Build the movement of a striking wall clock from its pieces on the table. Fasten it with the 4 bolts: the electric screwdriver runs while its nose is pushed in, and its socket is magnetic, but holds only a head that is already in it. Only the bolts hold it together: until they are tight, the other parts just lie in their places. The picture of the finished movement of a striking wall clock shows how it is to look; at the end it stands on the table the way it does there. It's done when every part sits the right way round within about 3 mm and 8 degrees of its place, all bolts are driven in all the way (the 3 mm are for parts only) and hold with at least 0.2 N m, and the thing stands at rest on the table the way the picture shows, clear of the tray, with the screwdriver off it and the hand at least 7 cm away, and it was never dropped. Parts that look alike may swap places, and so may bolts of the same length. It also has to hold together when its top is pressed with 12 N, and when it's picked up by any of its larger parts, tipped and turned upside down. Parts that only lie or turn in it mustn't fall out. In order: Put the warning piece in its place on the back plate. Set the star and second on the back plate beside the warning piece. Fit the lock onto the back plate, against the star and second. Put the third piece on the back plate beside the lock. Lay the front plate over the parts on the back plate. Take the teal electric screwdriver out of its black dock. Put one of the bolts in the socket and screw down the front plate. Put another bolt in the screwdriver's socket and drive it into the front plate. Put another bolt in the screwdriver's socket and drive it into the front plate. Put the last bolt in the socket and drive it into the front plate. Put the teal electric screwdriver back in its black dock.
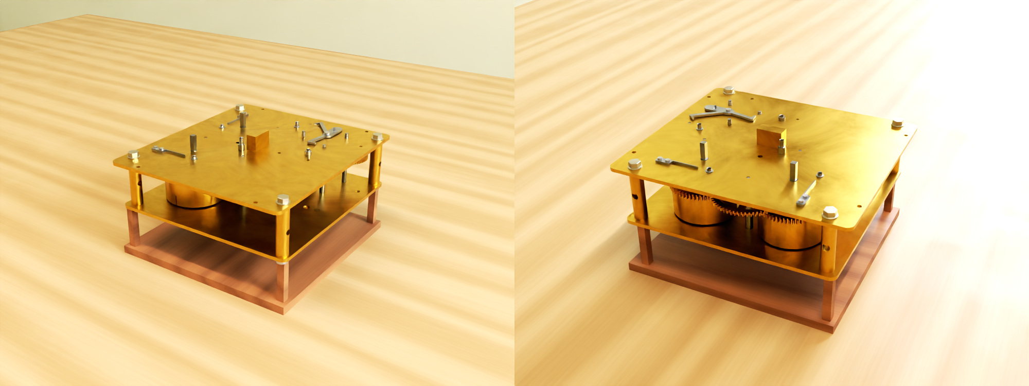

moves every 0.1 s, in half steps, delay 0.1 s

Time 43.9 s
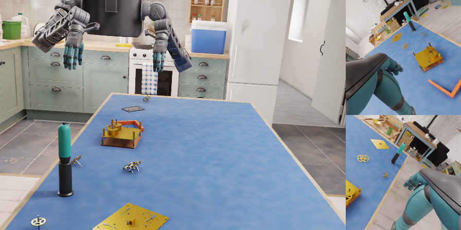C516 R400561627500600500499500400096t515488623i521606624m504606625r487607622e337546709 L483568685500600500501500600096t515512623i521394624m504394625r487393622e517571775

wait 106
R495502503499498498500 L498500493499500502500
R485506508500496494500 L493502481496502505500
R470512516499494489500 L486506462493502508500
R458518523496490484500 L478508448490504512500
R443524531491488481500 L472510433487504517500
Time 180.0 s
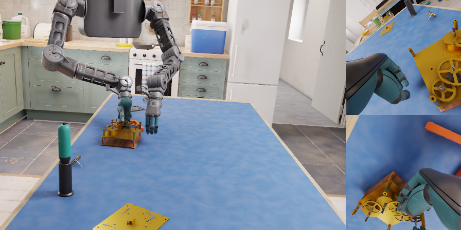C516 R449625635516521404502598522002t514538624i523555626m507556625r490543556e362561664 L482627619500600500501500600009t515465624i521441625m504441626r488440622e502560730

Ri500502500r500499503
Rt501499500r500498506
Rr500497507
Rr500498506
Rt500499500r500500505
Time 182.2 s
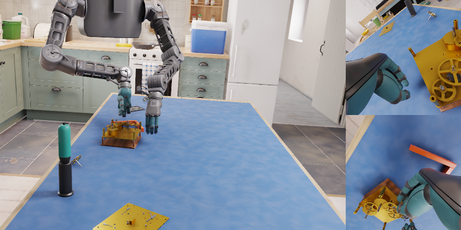C516 R447616649516522404502597523006t515536624i523557626m507557625r490540566e360561664 L482627619500600500501500600009t515465624i521441625m504441626r488440622e502559730

hold
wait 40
R500498500 L500498500
R501488498502500501500 L500496500
R499476496502502499500 L501490498
R497468489504506495500 L501482498
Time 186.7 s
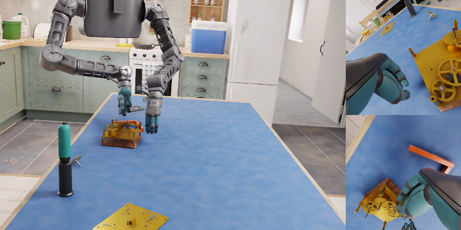C516 R447614649516523404502597523006t515536624i523557626m507557625r490540566e361561664 L482627619500600500501500600009t515465624i521441625m504441626r488440622e502559730

R494466484505510491500 L500474500
R492466472508516486500 L503470503
R489470466512520481500 L507470506499500504500
R491476460515524477500 L512472510496498505500e526498516
R492482458516526475500 L516474515496498507500
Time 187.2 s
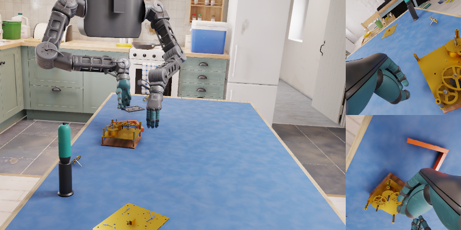C516 R445606642506529404518594530006t515536624i523557626m507557625r490540566e356558662 L483620620498600499500501600009t515465624i521441625m504441626r488440622e505559731

R492484458516526475500 L520476518498498508500
R488484457513528477500 L521480521497496510500
R489482459513528477500 L523480521495496509500
R489484461513528477500 L525480522495496509500
R491482462513526477500 L523480521495496509500
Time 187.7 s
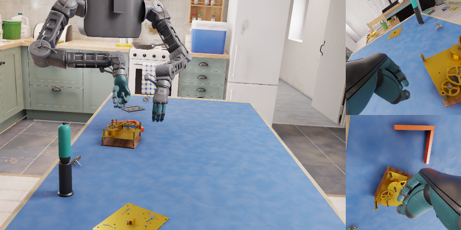C516 R442602632490542410545583534006t515536624i523557626m507557625r490540566e351556661 L488614625491599495497505600009t515465624i521441625m504441626r488440622e513560739

R488484463513526477500 L521478521495496509500
R489484466514528475500 L523478521494496507500
R491484468514528475500 L523478521494494507500
R491482468513528477500 L523478519496494507500
R492482471511528476500 L521478519496494505500
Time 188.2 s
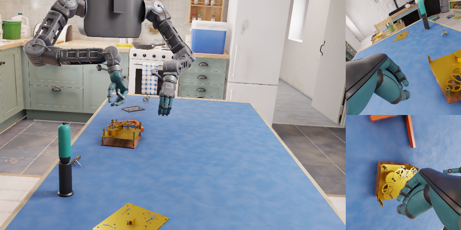C516 R439598622479558421572564528006t515536624i523557626m507557625r490540566e345555661 L494607631484598489492510599009t515465624i521441625m504441626r488440622e520561749

R493482473511528476500 L521478521494494505500
R493484475511526476500 L520478523494494505500
R495482474512526474500 L520480523494496505500
R495482475512526474500 L521478521494496505500
R494482479512526474500 L520480523494494505500
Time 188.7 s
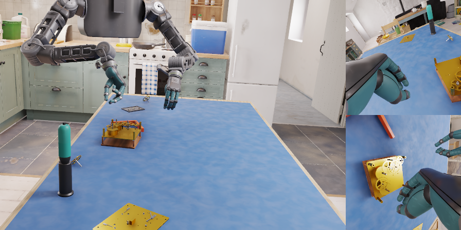C516 R437594616475570433588545515006t515536624i523557626m507557625r490540566e343555662 L499602636481597484487514598009t515465624i521441625m504441626r488440622e523561756

R493484481512528474500 L522478523494494505500
R495484482512526474500 L523480521495494503500
R494484484512526474500 L523480519493494502500
R494482486512526474500 L521478521494494500500
R495484490512526474500 L522478523496494501500
